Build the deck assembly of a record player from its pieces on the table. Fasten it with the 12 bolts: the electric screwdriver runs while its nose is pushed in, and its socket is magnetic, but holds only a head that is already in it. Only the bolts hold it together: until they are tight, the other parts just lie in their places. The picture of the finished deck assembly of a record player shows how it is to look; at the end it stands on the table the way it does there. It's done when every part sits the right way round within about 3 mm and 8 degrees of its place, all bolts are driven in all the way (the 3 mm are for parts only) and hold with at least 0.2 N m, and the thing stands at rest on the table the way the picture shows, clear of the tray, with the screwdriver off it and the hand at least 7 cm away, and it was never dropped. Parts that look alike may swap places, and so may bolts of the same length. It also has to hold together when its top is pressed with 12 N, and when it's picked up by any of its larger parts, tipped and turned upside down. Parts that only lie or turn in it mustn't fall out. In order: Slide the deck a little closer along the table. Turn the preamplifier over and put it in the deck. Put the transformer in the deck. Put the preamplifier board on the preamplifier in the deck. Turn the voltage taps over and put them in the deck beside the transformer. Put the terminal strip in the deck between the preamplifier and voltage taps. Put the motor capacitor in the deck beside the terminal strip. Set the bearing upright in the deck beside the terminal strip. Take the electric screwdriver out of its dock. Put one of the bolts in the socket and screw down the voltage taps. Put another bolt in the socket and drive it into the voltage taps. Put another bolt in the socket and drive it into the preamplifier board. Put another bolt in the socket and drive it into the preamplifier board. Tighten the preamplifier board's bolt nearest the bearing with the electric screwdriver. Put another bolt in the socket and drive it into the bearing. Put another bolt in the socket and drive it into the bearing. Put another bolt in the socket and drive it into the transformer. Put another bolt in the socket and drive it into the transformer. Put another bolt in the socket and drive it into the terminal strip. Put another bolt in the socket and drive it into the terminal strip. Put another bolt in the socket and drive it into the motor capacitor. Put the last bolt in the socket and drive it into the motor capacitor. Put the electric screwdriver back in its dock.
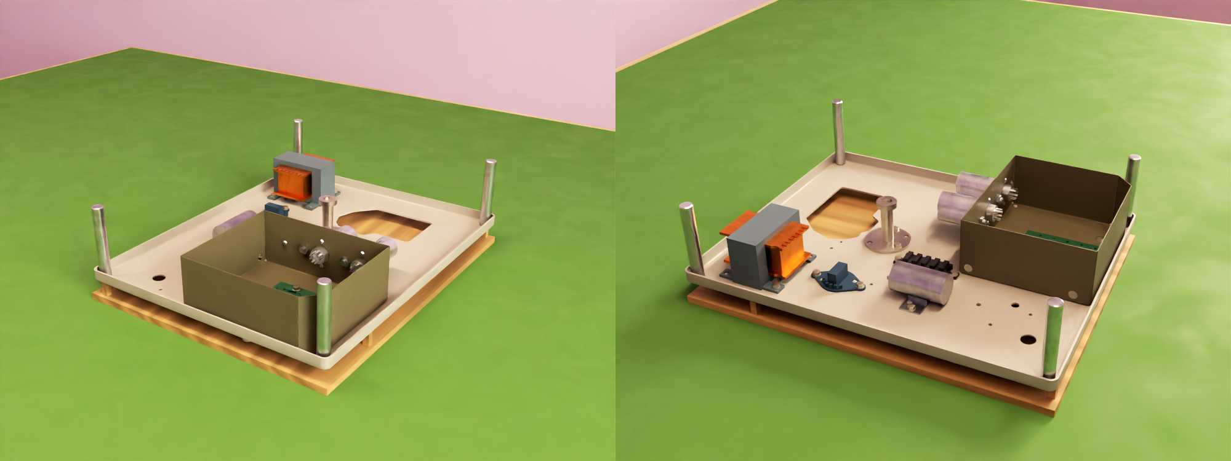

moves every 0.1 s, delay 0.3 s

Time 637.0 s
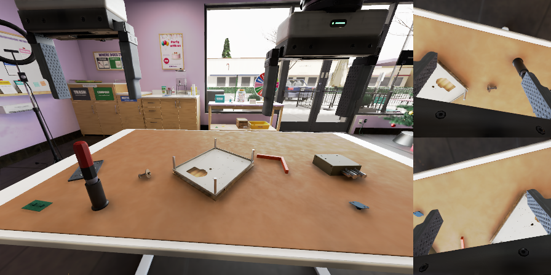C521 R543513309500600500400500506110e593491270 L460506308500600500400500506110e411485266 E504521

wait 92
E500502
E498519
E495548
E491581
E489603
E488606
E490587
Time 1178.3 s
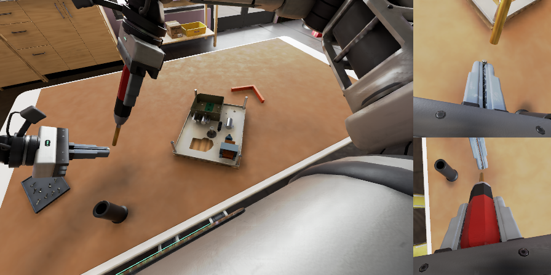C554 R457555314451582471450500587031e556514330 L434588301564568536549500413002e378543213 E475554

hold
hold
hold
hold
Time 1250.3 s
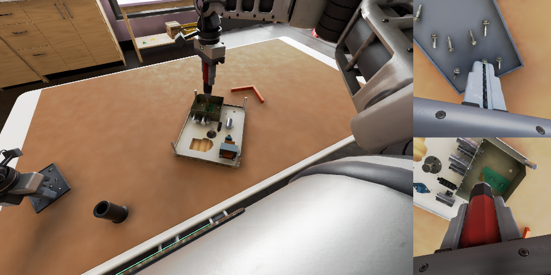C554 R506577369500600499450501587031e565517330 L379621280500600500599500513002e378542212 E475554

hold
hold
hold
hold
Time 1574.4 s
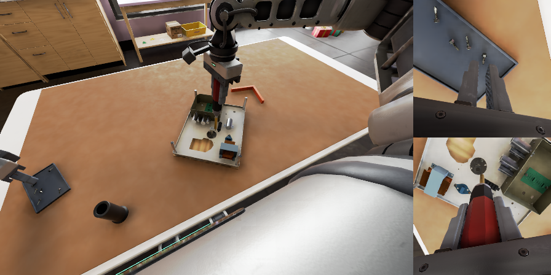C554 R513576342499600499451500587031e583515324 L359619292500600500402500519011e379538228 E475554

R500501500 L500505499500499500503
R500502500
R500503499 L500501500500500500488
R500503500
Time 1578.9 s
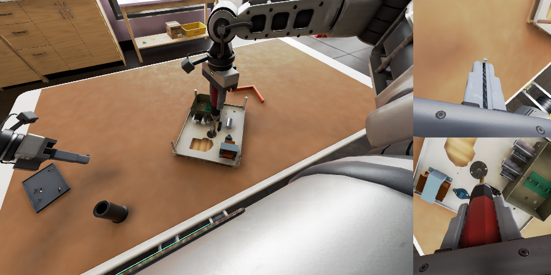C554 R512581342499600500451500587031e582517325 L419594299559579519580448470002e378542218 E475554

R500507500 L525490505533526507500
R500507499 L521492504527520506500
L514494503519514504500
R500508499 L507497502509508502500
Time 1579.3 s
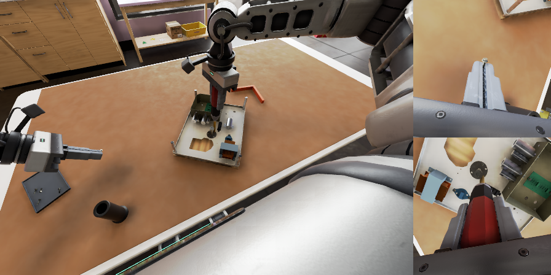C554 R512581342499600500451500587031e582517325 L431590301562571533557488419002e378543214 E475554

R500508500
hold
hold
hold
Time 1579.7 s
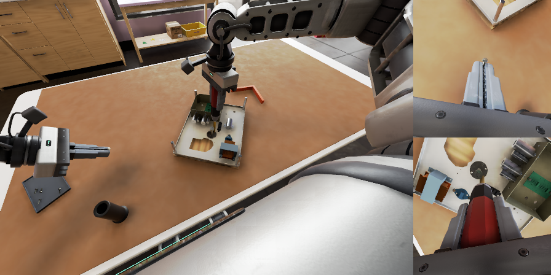C554 R512581342499600500451500587031e581517325 L433589302564568536549500413002e378544214 E475554

R501508499
hold
hold
R500509499
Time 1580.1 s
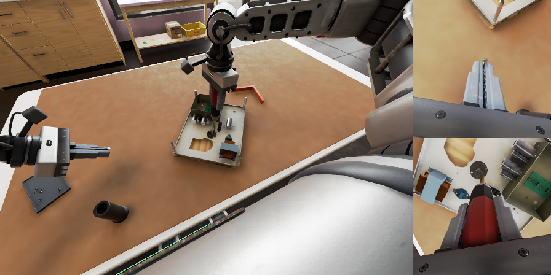C554 R512581342499600500451500587031e581517325 L433589302564568536549500413002e378544214 E475554

hold
hold
R501509500
hold
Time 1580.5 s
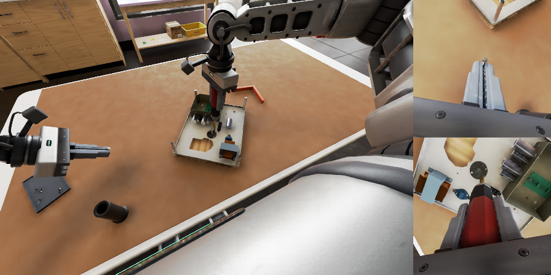C554 R512582342499600500451500587031e581517325 L433589302564568536549500413002e378544214 E475554

hold
hold
hold
hold
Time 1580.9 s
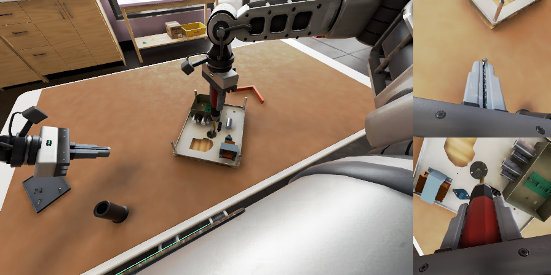C554 R512582342499600500451500587031e582517325 L433589302564568536549500413002e378544214 E475554

hold
hold
hold
hold
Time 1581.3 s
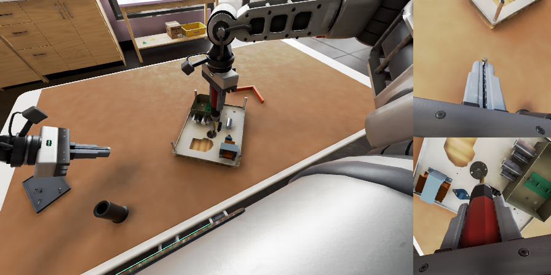C554 R512582342499600500451500587031e582517325 L433589302564568536549500413002e378544214 E475554

hold
hold
hold
hold
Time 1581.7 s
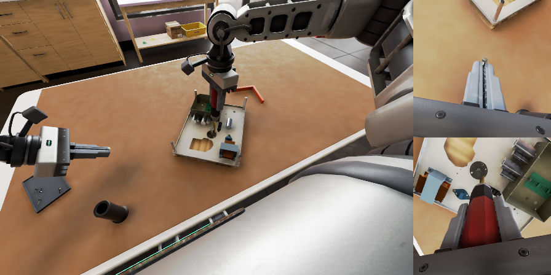C554 R512582342499600500451500587031e582517325 L433589302564568536549500413002e378544214 E475554

R500506500
R500502500
R500496500
R500490499
R501483499
R501469499
R498462499499500501500e500484497
R490460495498500503500
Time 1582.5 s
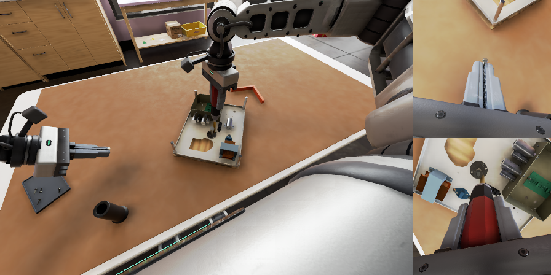C554 R512579341499600499451500587031e582516324 L433589302564568535549499413002e378544213 E475554

R479461490497500505500
R468465486495500508500
R459471483493500512500
R453480478492500515500e482496504
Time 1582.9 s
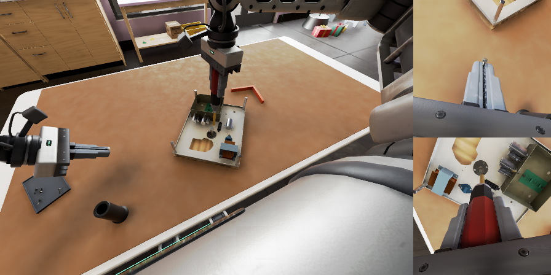C554 R509564340496600497451500587031e580510323 L433589302564568535549500413002e378544213 E475554

R450488475491500516500
R448492473491500517500
R448494473491500517500
R450495473491500516500e480507507
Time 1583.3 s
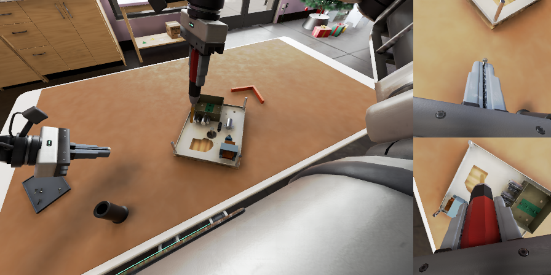C554 R491553332478597487451500587031e573508326 L433588302564568535549500413002e378544213 E475554

R453496475492500514500
R460501480494500510500
R468507485496500507500
R478512489
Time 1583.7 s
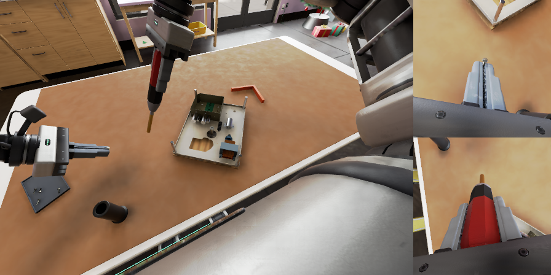C554 R467551319455585474450500587031e564511329 L433589302564568535549500413002e378544213 E475554

R486514491
R494509495500500501500
hold
hold
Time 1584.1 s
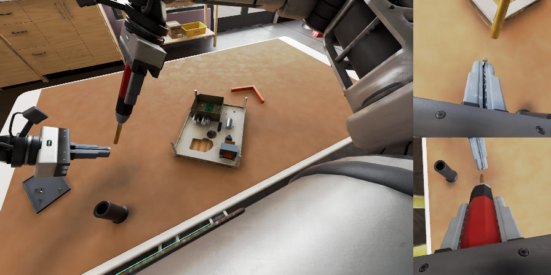C554 R457554314450582471450500587031e556514330 L433589302564568535549500413002e378544213 E475554

hold
R500499500
hold
hold
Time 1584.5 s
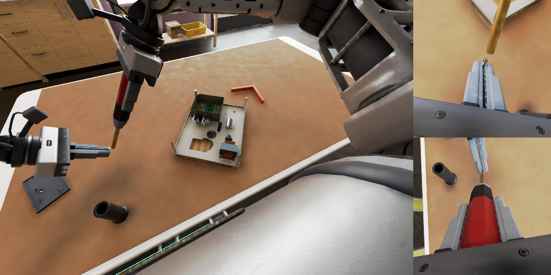C554 R456556314449581471450500587031e556515330 L433589302564568535549500413002e378544213 E475554

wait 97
L503500500
L505500500
L505501500
L504501500
L503500500
L502498500
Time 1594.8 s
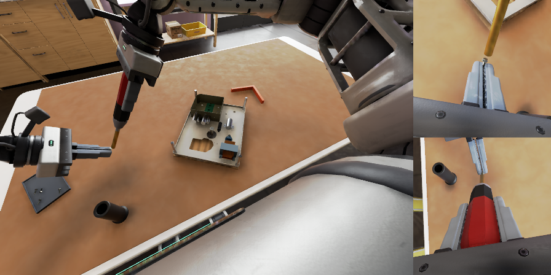C554 R456556314449581471450500587031e556515330 L435589302564568535549500413002e379544214 E475554

hold
L501498501
L501498501
L502496502
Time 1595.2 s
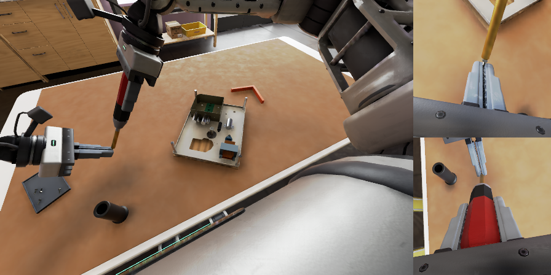C554 R456556314449581471450500587031e556515330 L436589302564568535549500413002e379544214 E475554

L503495501
L504494501
L504494502
L504494503
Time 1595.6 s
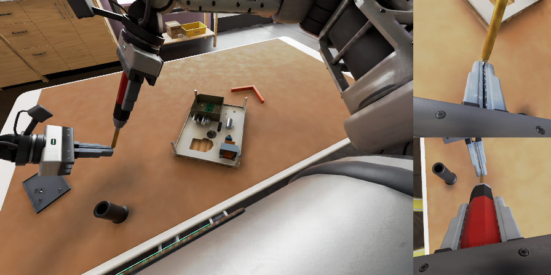C554 R457556314449581471450500587031e556515330 L436588302563569535549499413002e379544215 E475554

L504494502
hold
R499504499 L504495501
R499503499
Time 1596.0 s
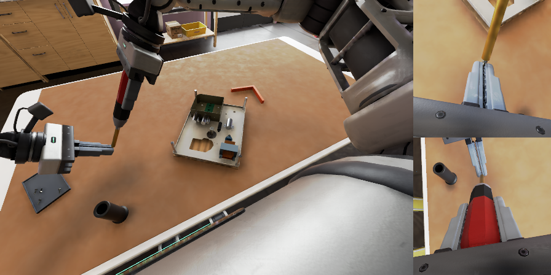C554 R457555314449581471450500587031e556515330 L437587302563569535549499413002e379544215 E475554

hold
hold
hold
hold
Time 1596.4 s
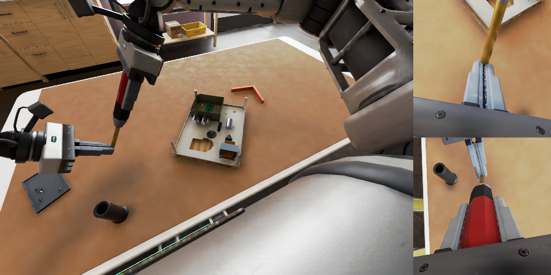C554 R457555314449581471450500587031e556515330 L437587303563569535549499413002e379544215 E475554

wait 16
L502497501
hold
hold
L502497501501500499514
L502497501501500499509
hold
hold
R501499501 L499500499500500500503
R505495503 L492496495499500501500
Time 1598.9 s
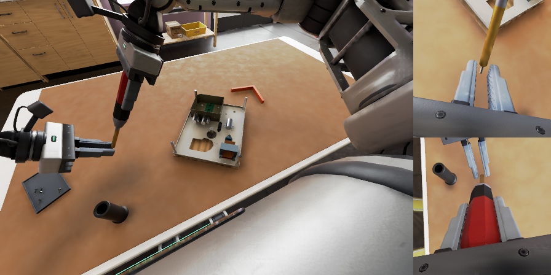C554 R456556314449581471450500587031e556515330 L437586303564568536549500413011e379544215 E475554

R512491505500500500500 L483492490498498501500
R525492505502500497500 L471499486494493504500
R537497504503500495500 L461511482489487508500
R547500504505500492500e534491492 L454519481486484511500
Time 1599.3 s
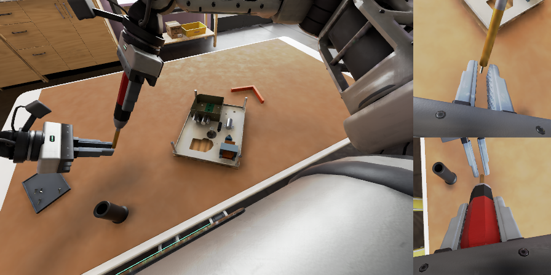C554 R458555314450581471450500587031e558515330 L435585302563569535549499413014e378542213 E475554

R553501504506500490500 L451521480484483512500
R555500504506500489500 L449521479484482512504
R554501505507500488500 L448521478484482512500
R554501505507500487500e529492487 L449522477484482512497
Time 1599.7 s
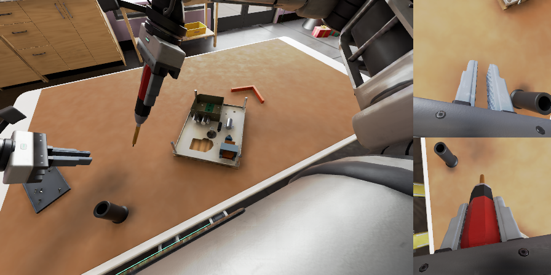C554 R474554316457587476450500587031e572511327 L418589294547581534565493425014e377538205 E475554

R554500505507500486500 L450522477484482513500
R555500506507500486500 L450522476484482513500
R556502506507500487500 L451522476484482512500
R555506505507500489500 L456523478486484511500
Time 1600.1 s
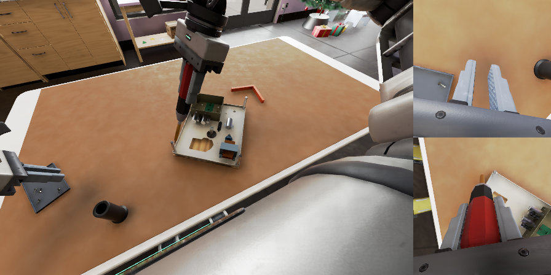C554 R500555318476596486450500587031e585509321 L394600284521596520586492450018e378536202 E475554

R553511505506500490500 L464525482488487509500
R544518504504500492500 L477525489493492506500
R532525503502500494500 L489523495497497503500
R518528501502500496500 L496515498499499501500
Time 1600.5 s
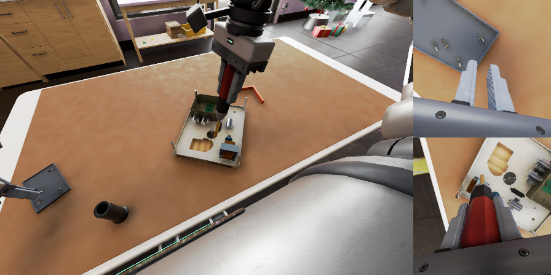C554 R523558320492600496451499587031e598513314 L375610275503600503596498473015e378538203 E475554

R508528500
R502525501
R500521502
R500512502
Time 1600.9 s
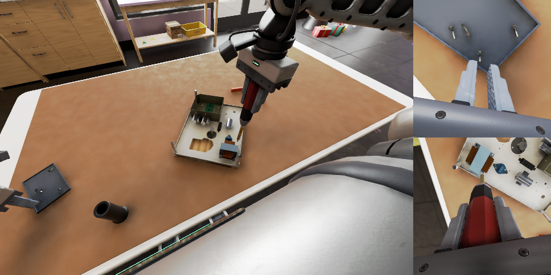C554 R532569321498600499451499587031e604519309 L372616273500600500597500476015e378540205 E475554

hold
hold
hold
hold
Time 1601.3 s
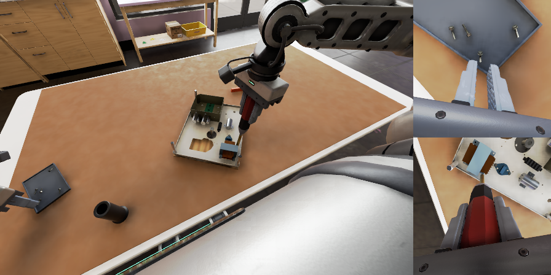C554 R533575322498600499451500587031e604521309 L372616273500600500597500476015e378540205 E475554

hold
hold
hold
hold
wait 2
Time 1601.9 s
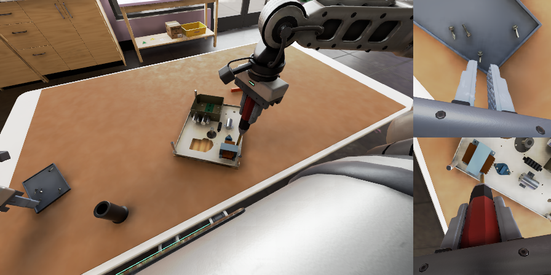C554 R533575322498600499451500587031e605521309 L372616273500600500597500476015e378540205 E475554

hold
hold
hold
hold
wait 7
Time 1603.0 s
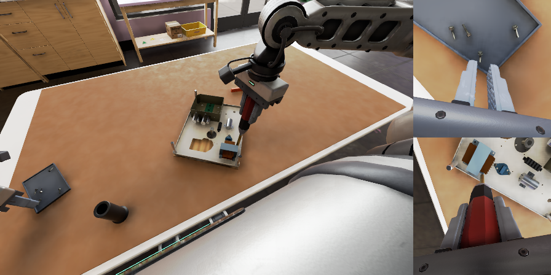C554 R533575322498600499451500587031e605521309 L372616273500600500597500476015e378540205 E475554

hold
hold
hold
hold
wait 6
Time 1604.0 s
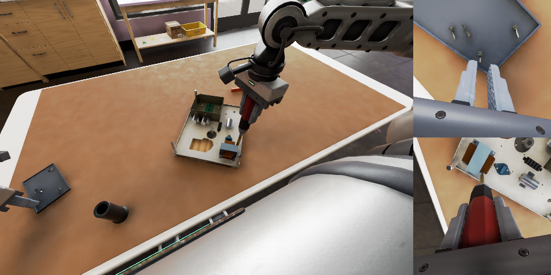C554 R533575322498600499451500587031e605521309 L372616273500600500597500476015e378540205 E475554

hold
hold
hold
hold
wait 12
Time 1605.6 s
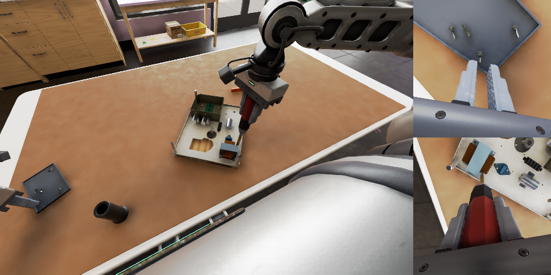C554 R533575322498600499451500587031e605521309 L372616273500600500597500476015e378540205 E475554

hold
hold
hold
hold
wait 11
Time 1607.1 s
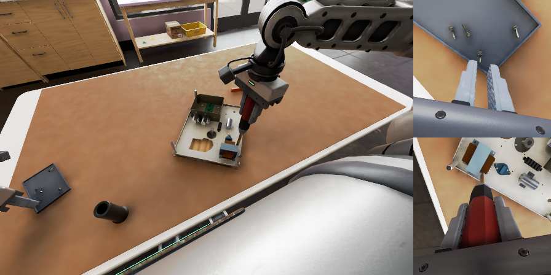C554 R533575322498600499451500587031e605521309 L372616273500600500597500476015e378540205 E475554

hold
hold
hold
hold
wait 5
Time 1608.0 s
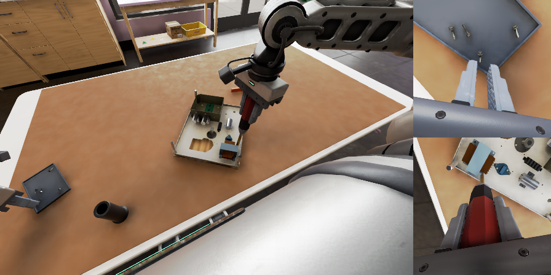C554 R533575322498600499451500587031e605521309 L372616273500600500597500476015e378540205 E475554

hold
hold
hold
hold
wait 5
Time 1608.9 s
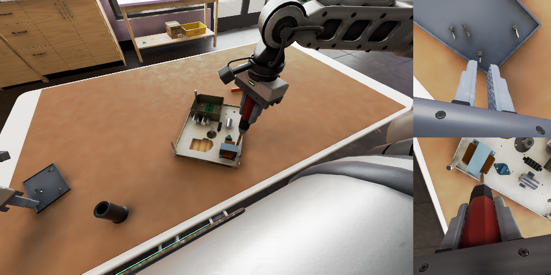C554 R533575322498600499451500587031e605521309 L372616273500600500597500476015e378540205 E475554

hold
hold
hold
hold
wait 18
